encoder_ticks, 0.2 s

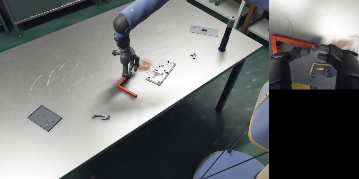R joints 104 8 -127 80 -66 25 -118, 820 -20 27, -15 -10 -98, 15 -99 8, 22, tips 0 -23 158, 15 22 160, -15 21 160. Torso joints 621. Base. Camera 305 797 997, 34 -56 -76, -86 -52 0
3233,2138,606,2963,1292,2335,706,22,0,-23,158,15,22,160,-15,21,160,621,0,0,2048

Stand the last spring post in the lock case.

3233,2138,606,2962,1292,2335,705,19,0,-20,158,15,19,160,-15,19,160,621,0,0,2048
